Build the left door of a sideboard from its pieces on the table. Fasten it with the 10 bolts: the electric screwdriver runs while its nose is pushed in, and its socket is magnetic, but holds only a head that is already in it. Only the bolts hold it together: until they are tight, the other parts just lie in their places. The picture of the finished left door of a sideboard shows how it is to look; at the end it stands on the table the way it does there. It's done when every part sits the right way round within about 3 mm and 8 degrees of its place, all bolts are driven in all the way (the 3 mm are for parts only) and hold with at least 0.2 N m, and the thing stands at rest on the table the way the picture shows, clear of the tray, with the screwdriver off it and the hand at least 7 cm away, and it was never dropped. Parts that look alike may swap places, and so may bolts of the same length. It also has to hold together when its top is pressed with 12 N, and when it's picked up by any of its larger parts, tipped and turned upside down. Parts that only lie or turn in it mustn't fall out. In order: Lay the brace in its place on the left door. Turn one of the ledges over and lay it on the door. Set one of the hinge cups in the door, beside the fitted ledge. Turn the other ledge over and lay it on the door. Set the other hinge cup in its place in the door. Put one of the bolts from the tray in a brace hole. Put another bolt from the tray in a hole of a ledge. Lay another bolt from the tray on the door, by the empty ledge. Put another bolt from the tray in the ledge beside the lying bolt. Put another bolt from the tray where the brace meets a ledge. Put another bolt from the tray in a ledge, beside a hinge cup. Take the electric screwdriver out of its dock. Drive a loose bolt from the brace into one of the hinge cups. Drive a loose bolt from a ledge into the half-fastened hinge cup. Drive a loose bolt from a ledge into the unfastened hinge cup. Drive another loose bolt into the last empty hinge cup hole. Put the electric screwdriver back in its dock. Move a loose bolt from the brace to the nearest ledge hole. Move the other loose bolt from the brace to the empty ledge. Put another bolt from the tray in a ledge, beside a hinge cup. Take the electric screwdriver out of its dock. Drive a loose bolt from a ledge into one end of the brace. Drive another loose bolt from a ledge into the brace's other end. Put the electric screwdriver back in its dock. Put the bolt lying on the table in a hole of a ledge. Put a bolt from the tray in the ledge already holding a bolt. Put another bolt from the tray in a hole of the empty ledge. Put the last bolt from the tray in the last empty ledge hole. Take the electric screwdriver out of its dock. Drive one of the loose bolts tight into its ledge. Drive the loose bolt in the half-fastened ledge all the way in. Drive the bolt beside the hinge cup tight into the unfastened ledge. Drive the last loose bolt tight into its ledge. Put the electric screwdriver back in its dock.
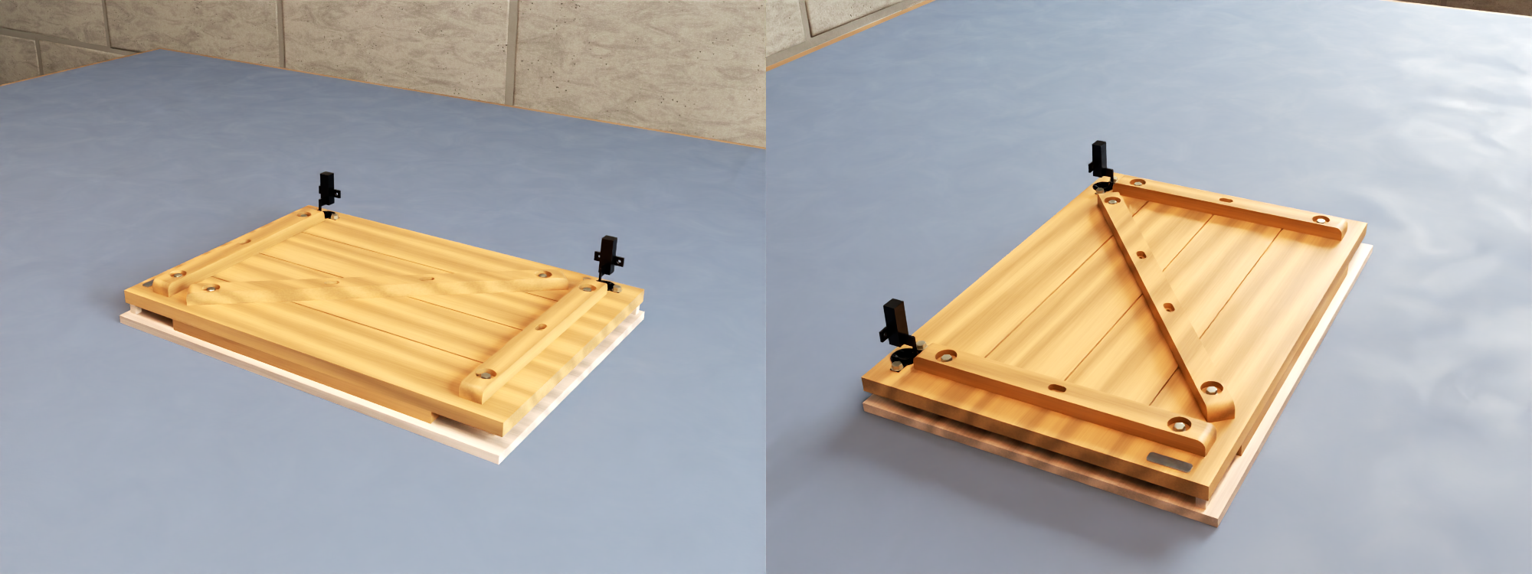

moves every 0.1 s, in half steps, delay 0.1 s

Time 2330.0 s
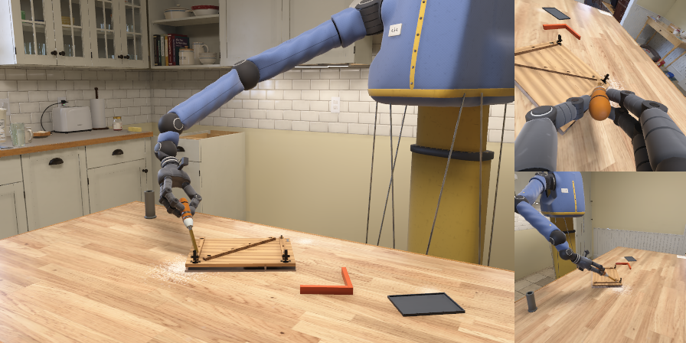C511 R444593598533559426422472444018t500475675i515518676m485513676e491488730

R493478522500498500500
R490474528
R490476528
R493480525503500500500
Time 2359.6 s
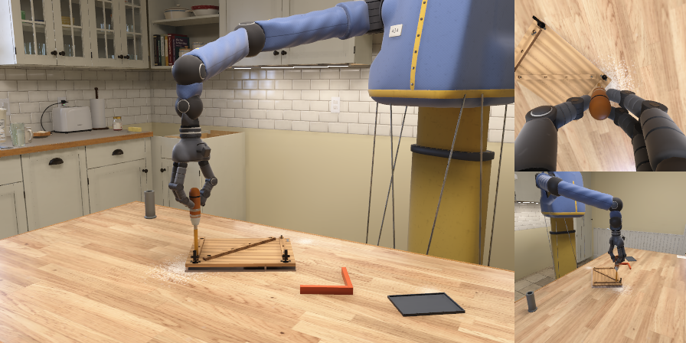C511 R456578569503600493420498440018t500475675i515518677m485513676e496458669

hold
hold
R504496501
hold
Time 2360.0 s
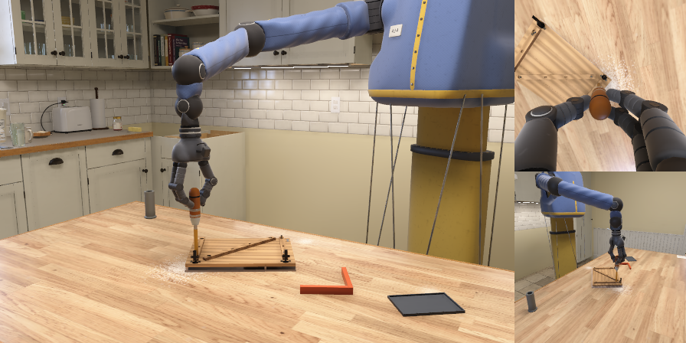C511 R456578569503600493420498440018t500475675i515518677m485513676e496458669

hold
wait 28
R503498500
R503500500
R503502500
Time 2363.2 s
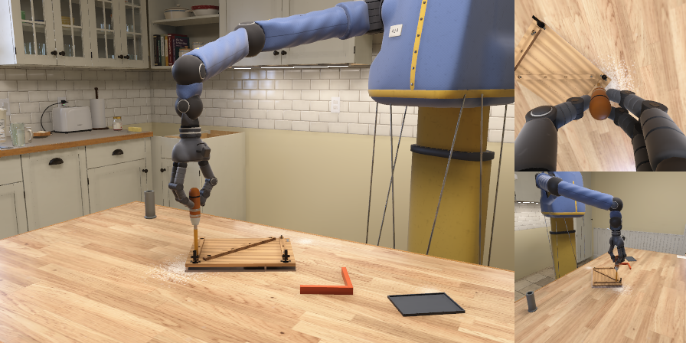C511 R456578569503600493420498440018t500475675i515518677m485513676e496458669

R504504501
hold
R504504501
hold
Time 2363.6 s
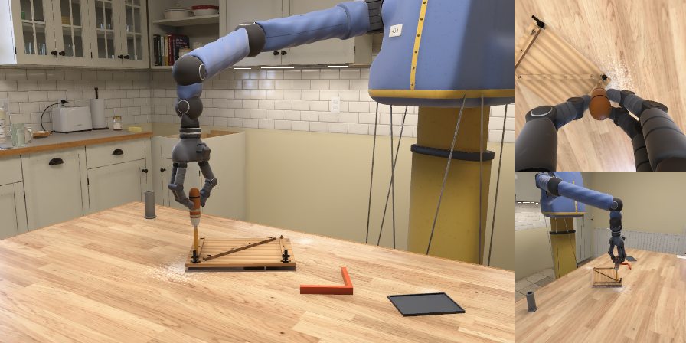C511 R456579569503600493420498440018t500475675i515518677m485513676e496459669

hold
hold
hold
hold
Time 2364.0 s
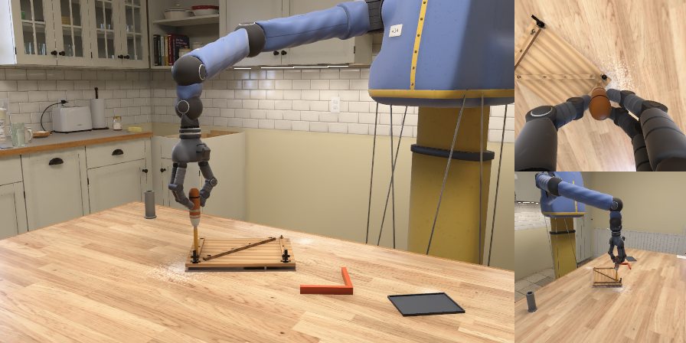C511 R456579569503600492420498440018t500475675i515518677m485513676e496459669

hold
R504504501
hold
hold
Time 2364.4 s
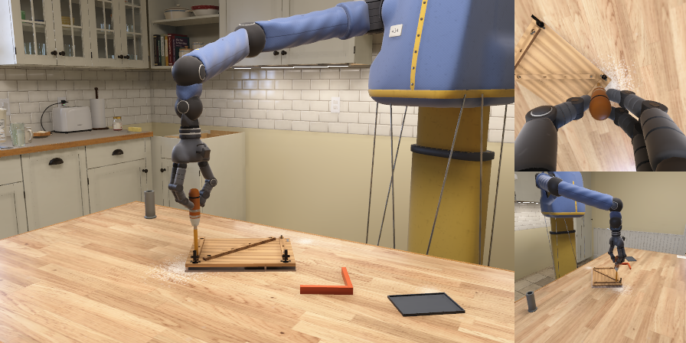C511 R456579569503600492420498440018t500475675i515518677m485513676e496459669

hold
R506504499
hold
hold
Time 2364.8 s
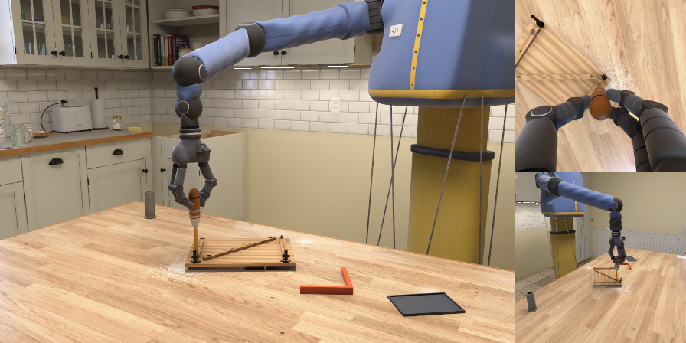C511 R456579569503600492420498440018t500475675i515519677m485513676e496459669

hold
R504504501
hold
hold
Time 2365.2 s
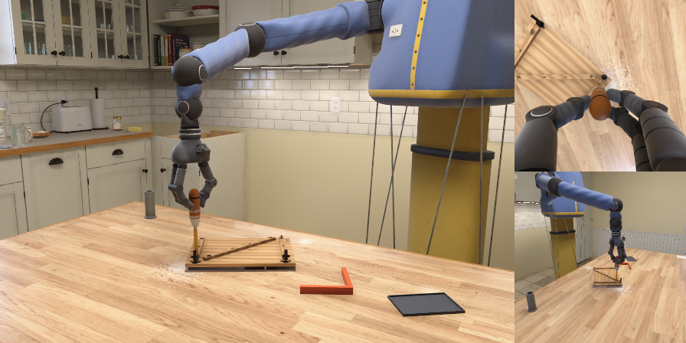C511 R456579569503600492420498440018t500475675i515519677m485513676e496459669

R507504501
hold
hold
R503504500
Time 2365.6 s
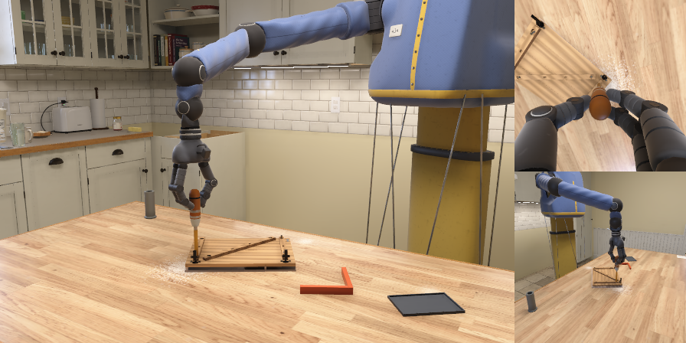C511 R456579569503600492420498440018t500475675i515518677m485513676e496459669

hold
hold
R506504499
hold
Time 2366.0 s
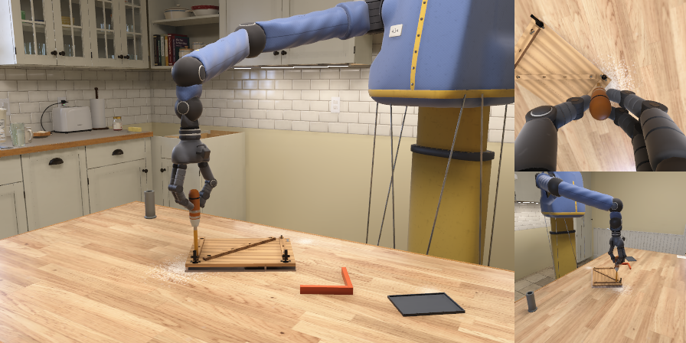C511 R456579569503600492420498440018t500475675i515519677m485513676e496459669

hold
hold
hold
hold
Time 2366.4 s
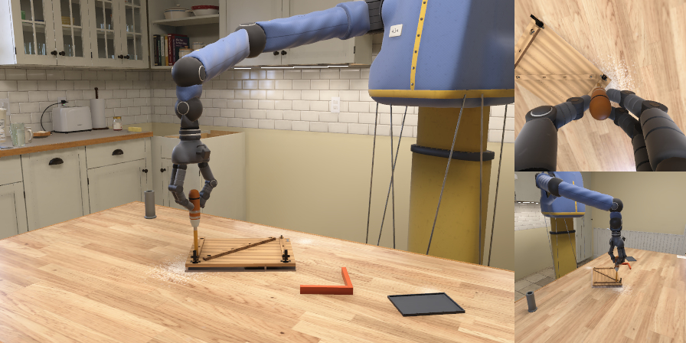C511 R456580568503600493420498440018t500475675i515519677m485513676e496459669

hold
R507504501
hold
hold
